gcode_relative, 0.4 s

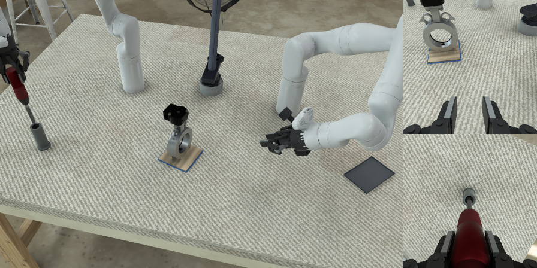R 473 -523 314, 2 0 -100, 34 -94 1, 35. L 428 274 178, -34 -73 -59, -91 41 0, 30. Camera 1250 253 989, -69 -16 -70, -23 97 0

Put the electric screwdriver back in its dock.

T1 G91 G1 X-0.2 Y-0.4 Z-22.5 A0.0 B0.0 C0.0 S24.6
T2 G91 G1 X0.0 Y-0.1 Z0.0
